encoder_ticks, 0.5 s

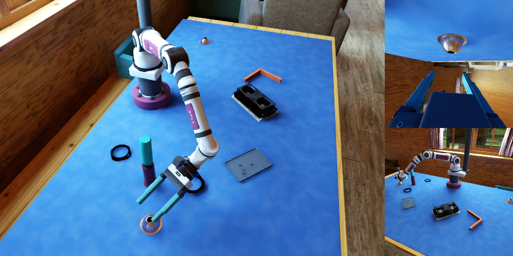R joints 45 71 65 -105 76 -69, 244 -555 86, -48 -79 -38, 85 -52 1, 63. Camera 486 -901 814, -22 67 -71, 95 31 0
2563,2858,2783,856,2912,1263,63

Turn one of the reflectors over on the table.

2564,2962,2711,832,2901,1296,63
